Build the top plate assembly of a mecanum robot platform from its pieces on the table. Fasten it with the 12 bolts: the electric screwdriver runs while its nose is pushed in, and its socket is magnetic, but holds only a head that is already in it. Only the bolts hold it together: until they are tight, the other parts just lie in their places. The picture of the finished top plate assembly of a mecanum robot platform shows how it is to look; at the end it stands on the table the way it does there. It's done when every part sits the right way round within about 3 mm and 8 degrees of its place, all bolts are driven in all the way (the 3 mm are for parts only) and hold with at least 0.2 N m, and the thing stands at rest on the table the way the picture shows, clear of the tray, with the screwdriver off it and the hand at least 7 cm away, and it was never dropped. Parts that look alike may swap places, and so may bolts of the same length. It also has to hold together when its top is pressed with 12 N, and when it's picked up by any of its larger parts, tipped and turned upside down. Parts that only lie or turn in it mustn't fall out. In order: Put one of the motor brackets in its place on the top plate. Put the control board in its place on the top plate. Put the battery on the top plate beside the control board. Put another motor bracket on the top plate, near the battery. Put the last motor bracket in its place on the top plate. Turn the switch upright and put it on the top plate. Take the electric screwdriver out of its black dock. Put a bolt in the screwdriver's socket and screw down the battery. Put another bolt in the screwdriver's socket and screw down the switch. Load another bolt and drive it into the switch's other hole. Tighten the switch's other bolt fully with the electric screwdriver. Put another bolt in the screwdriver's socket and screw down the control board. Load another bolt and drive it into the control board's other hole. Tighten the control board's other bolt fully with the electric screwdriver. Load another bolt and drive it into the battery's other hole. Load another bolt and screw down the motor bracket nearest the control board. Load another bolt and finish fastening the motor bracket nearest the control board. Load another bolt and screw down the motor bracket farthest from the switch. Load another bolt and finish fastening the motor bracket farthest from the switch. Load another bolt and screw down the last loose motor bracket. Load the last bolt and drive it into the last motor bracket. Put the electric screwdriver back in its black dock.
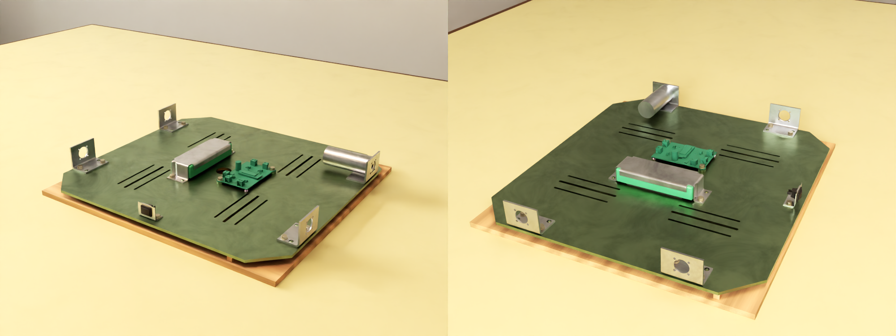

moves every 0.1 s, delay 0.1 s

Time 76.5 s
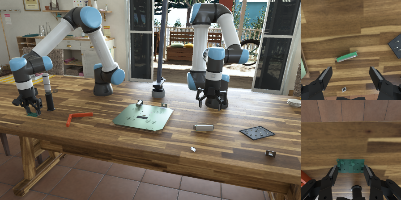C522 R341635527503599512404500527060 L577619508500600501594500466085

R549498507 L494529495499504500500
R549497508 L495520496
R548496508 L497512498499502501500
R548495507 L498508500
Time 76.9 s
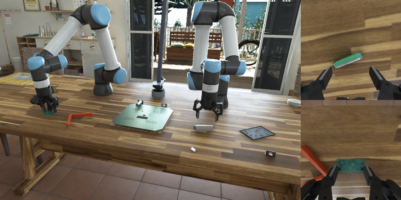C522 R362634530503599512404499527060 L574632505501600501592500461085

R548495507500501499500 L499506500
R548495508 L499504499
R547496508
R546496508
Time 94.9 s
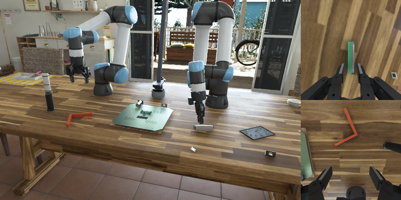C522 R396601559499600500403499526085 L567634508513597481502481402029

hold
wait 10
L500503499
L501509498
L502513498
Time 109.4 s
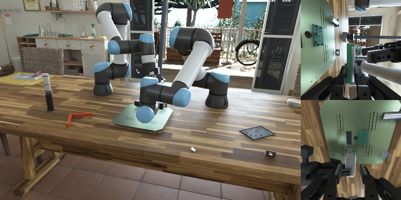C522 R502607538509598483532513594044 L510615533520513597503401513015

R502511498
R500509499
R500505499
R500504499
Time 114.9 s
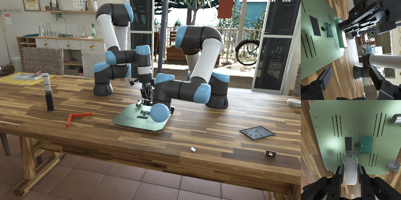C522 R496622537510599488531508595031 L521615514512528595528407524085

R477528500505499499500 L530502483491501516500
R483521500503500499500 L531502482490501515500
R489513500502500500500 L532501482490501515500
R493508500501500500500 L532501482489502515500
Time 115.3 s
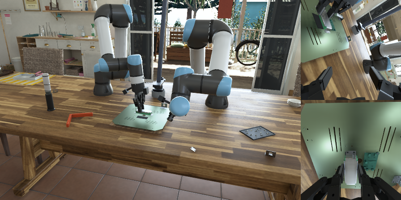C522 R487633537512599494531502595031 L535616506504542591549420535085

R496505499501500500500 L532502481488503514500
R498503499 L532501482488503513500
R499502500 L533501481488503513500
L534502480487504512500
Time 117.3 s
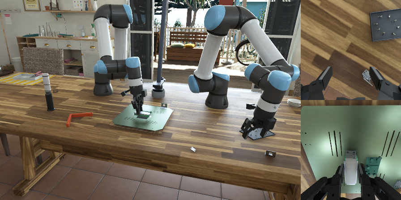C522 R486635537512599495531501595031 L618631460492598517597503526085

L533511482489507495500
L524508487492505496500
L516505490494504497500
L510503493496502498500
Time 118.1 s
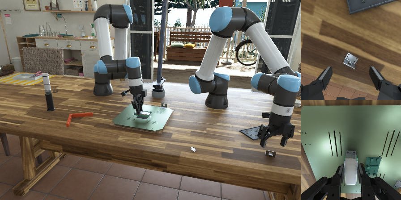C522 R486635537512599495531501595031 L633635451500600500599500514085

hold
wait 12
R500502500
R501505499
R501506499
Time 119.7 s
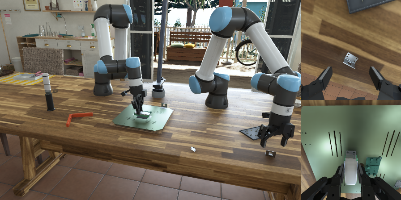C522 R486636537512599495531501595031 L633635451500600500599500514085

R501504499501500499500
R500503499
R500502499500500500500
R500502499
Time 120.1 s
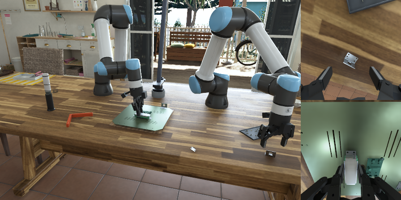C522 R486638536512599496531500595031 L633635451500600500599500514085

R500502500
R500503500
hold
hold
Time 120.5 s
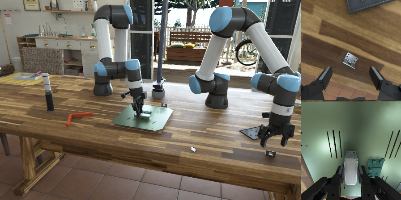C522 R486638536512599496531500595031 L633635451500600500599500514085

hold
hold
hold
R500502500
R500501500
R500501500500500500515
R500501500500500500513
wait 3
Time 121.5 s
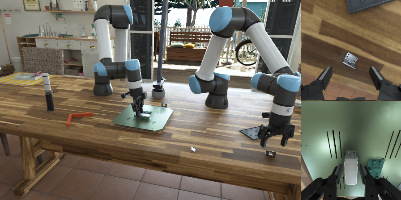C522 R486639536513599496531500595044 L633635451500600500599500514085

hold
R500496501
R499489501
R499484501
R498482501
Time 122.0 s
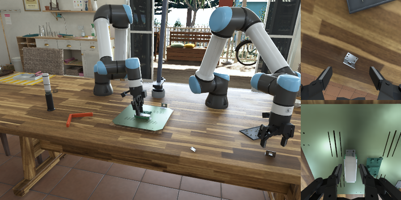C522 R485635536512599496531500595044 L633635451500600500599500514085

R498486501
hold
hold
hold
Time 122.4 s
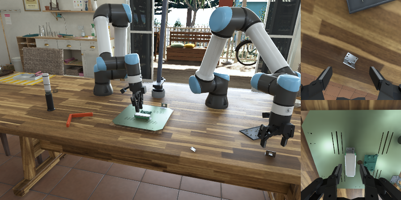C522 R485631537512599496531500595044 L633635451500600500599500514085

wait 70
R500496500 L500500500500499500460
R498486500500499500500 L500500500500495500460
R492479501499496501540 L500500500500491500460
R480481504498489502540 L500500500500487500462
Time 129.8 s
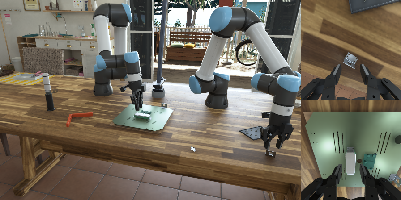C522 R484627537512599496529501596044 L633635451500600500598500519039

R469486508498484503540 L500500500500484500500
R465489509498482503515 L499500499500482500500
R464490509498481503500 L499500499500482500500
R463490508499481503500 L499500499500483500500
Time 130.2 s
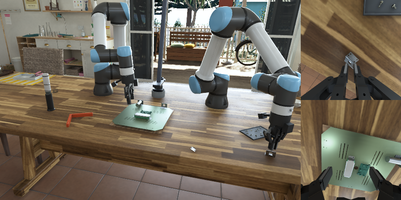C522 R471621540510599494506505600085 L633635451500600500591500542012

R463490509499481503500 L500500500500482500500
R465491509499482503500 L499500500500482500500
R465492509499482504500 L499500499500483499500
R464492509499482504500 L499500499500483499500
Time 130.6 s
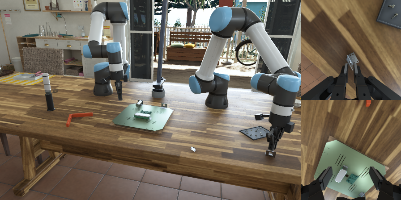C522 R456617543508600495478507597085 L633635451500600500576500565012

R463491510500481503500 L499500500500483500500
R463490510500481503500 L499499500500483500500
R464491510500482504500 L500500500500483500500
R465491510500482504500 L500500499500485500500
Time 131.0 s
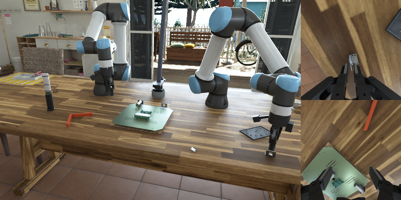C522 R440613548505600495451507587085 L632635451500600500557500582012

R466492510501482503500 L500500499500488500500
R465491509501481503500 L499499500500492500500
R464490509501481503500 L500500500500494500500
R464490509501482502500 L500500500
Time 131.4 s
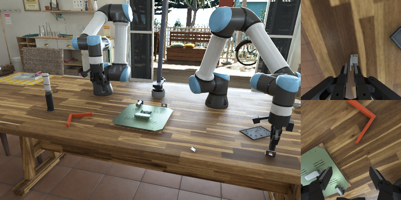C522 R425609552503600496429505570085 L632635451500600500543500590012

R463490509501481502500 L500500500500498500500
R464490509501481503500 L500500500500498500500
R466490509501482503500 L500500500
R469490508501483502500
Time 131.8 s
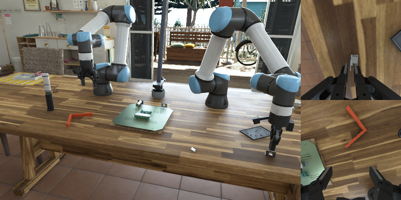C522 R409605556501600497412502547085 L632635451500600500539500592012

R473491507502485501500
R480494505502490501500
R486496504501493501500
R491498502501496501500
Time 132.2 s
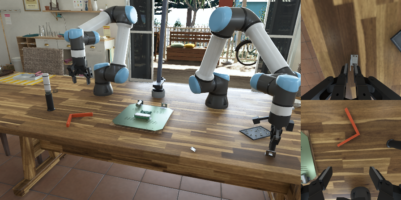C522 R399601559500600499404500529085 L632635451500600500540500592012

R494499501501498501500
R497499501500498501500
R498499500
R499500500
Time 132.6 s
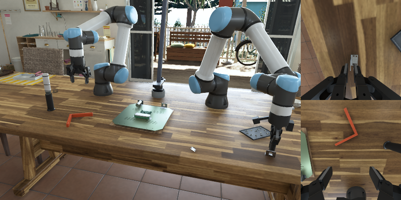C522 R396601559499600499403499525085 L632635451500600500540500592012

hold
hold
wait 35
L500504499
L500510499
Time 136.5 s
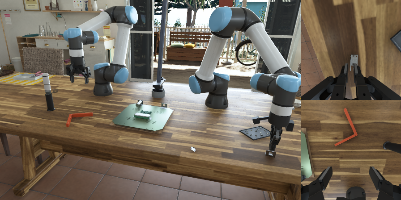C522 R396601559499600500403499525085 L632635450500600500540500592012

L499514500500500499500
L499514500501500499500
L499511500
L500506500
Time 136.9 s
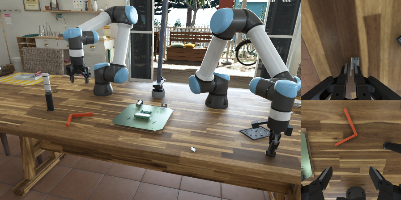C522 R396601559499600500403499525085 L632641450501600501540498592012

L500504500
L500504501
L500503501
L500501500
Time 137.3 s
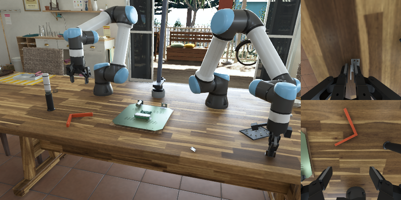C522 R396601559499600500403499525085 L632643450501600501540498592012

hold
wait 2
L500500500500500500487
hold
L500500500
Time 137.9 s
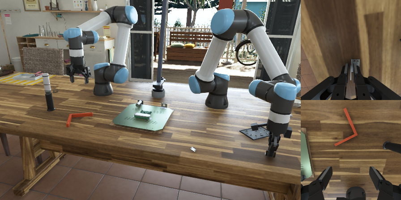C522 R396601559499600500403499525085 L632643450501600501540499592001

hold
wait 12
R496502504500502500500 L500494500
R489505511500505500500 L500486500
R481508521500509500500 L493480503
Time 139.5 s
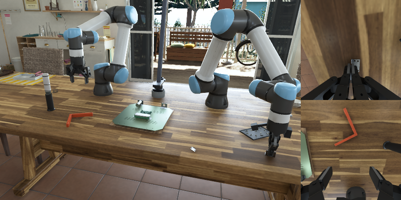C522 R396601560499600500404499526085 L632642450501600501540499592001

R475511530500512500500 L481479508
R471513534500514500500 L467484512500499499500
R470513535501514500500 L458494514
R469513535501515500500 L453501516500499500500
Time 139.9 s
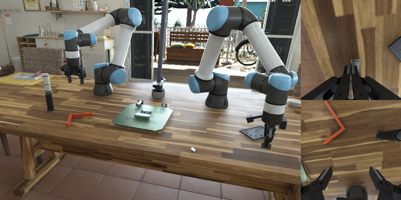C522 R384606573500600499410500545085 L622634454502600501539499592001

R469514535500515501500 L452501517500499501500
R470514533501515501500 L454500518
R470513533501514501500 L455499518500499501500
R470513534501514501500 L454500518
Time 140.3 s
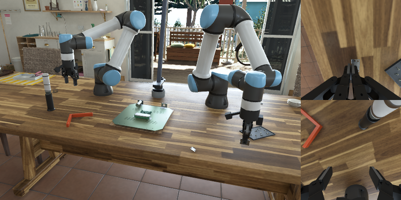C522 R371613588500600500423500563085 L601634461502600500538499593001

R469514536501515500500 L453501519500499501500
R470513535501515501500 L455501519
R469513536501515501500 L453500519501499501500
R469512536501515501500 L453500518
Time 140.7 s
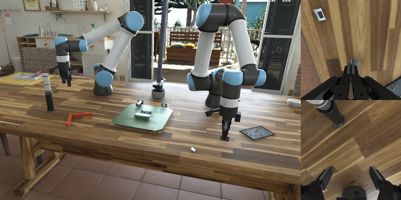C522 R359618601500600500436500577085 L584634468501600500536500593001

R470513535501515500500 L454500518500499500500
R470513536501515501500 L454500518
R470513535501514501500 L455501517500499501500
R469513535501515501500 L454501517
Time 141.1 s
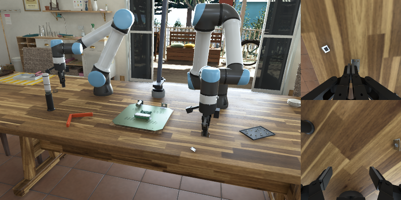C522 R346623616500600500455500589085 L563634476501600500535500594001

R468513534501515501500 L455500517500499501500
R468513534501515501500 L455500518
R469513533500514501500 L455502518500499501500
R471513532500514501500 L454502520
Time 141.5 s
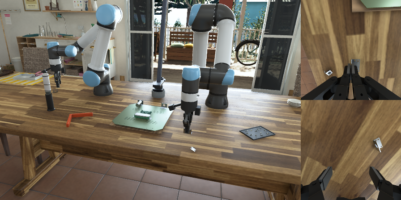C522 R333629631500600500476500597085 L543635483501600500534500594001

R473512530501513501500 L453502520500499501500
R478510524501510501500 L452501519500499501500
R485508517501507500500 L452501518
R490505512501505501500 L455501516500499501500
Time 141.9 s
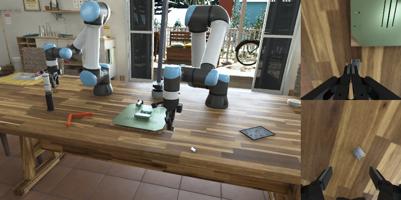C522 R322634643500600500494500600085 L523635492500600500532500595001

R493503507500503501500 L460501514
R496502504 L467501512500499501500
R498501502500501500500 L475500509
R499501501 L484500506
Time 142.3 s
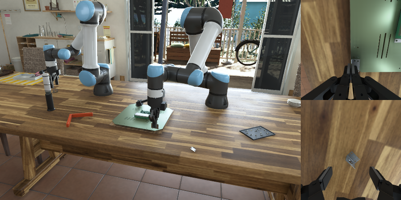C522 R318636647500600500499500600085 L505636498500600500531500595001

L491500504
L494500502
L496500501
hold
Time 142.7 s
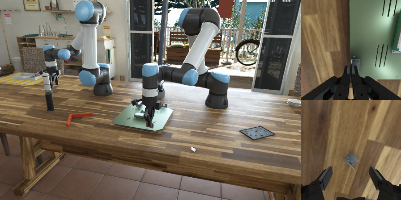C522 R318636647500600500500500600085 L500636500500600500531500595001

hold
hold
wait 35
L499500500500499500500
L498503500500499501500
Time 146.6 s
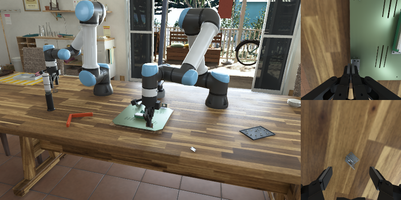C522 R318636647500600500500500600085 L500636500499600500531500595001

L498505499500498502500
L499505499
L499504500499499501500
L499503501
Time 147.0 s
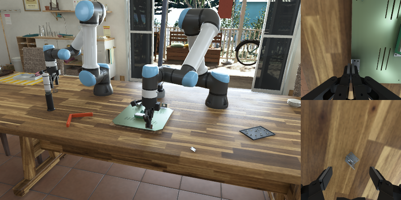C522 R318636647500600500500500600085 L499638500498600500529501596001

L500502500
L500502500
L500503500
hold
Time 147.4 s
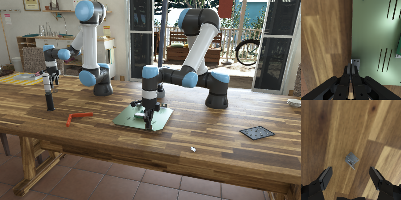C522 R318636647500600500500500600085 L499638500497600499528502596001

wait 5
L501502501
L501501502
hold
hold
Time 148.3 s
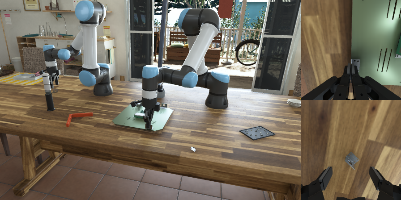C522 R318636647500600500500500600085 L499638500497600499528502596001

hold
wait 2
L500500500500500500514
L500500500500500500507
hold
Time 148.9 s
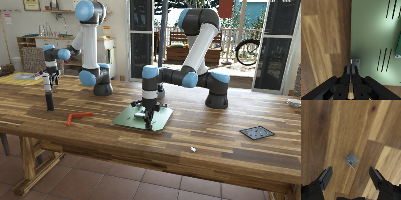C522 R318636647500600500500500600085 L499639500498600499528502596016

hold
hold
hold
L500496500
L500489500
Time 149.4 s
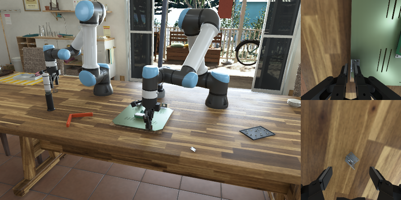C522 R318636647500600500500500600085 L499638500498600499528502596013

L500484499
L501483499
L501486499
L500493500
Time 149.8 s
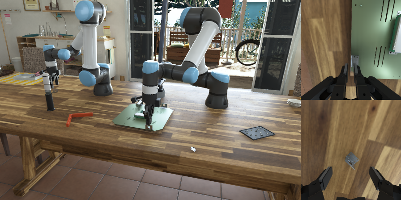C522 R318636647500600500500500600085 L499632500497600499528502596013

hold
hold
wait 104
R500500500500497500500 L501493500
R500500500500494500500 L502483499500501500540
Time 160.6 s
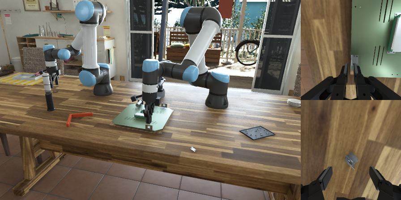C522 R318636647500600500499500600085 L499631500498600499528502596013

R500500500500489500500 L510479500500506500540
R500499500500485500500 L523482504500513500540
R500499500500483500500 L531487505500517500531
R501499499500483500500 L533490505500518499500
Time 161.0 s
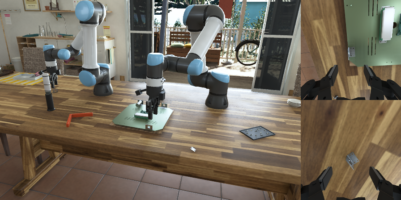C522 R318636647500600500481500598085 L506623501497600499540502591078

R501500499500483500500 L533491505500518499500
R500500500500482500460 L533490505500518499500
R500500500500482500460 L533490504500518499500
R500500500500483500460 L533491504500518499500
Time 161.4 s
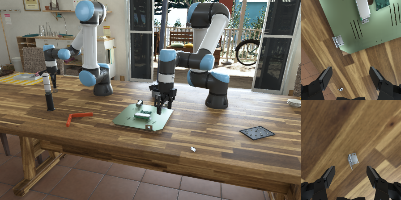C522 R318636647500600500455500589059 L521619503497600499564502577085

R501499499500485500468 L533490504500518499500
R501499499500487500500 L533489504500517499500
R500500500500490500500 L532490504500517498500
R500500500500493500500 L532491504500518498500
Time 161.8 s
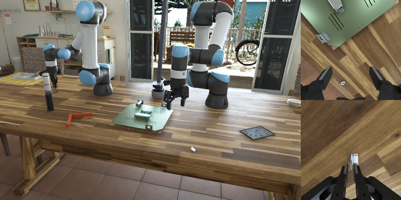C522 R318635647500600500437500578013 L535614505498600499582502557085

R500500500500495500500 L533490505500518499500
R501500500501497500500 L532490505500518499500
R501500500501498500500 L532490504500518499500
R500500499500499500500 L532490503500517499500
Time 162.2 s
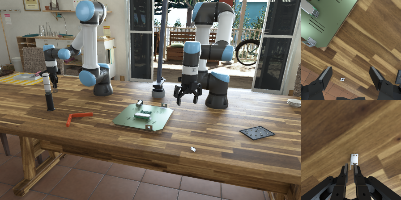C522 R319635647500600500432500573013 L549610507498600499594502533085

L533489503500518499500
R500500500 L533490503501518498500
L534490503501518498500
L532490503500517499500
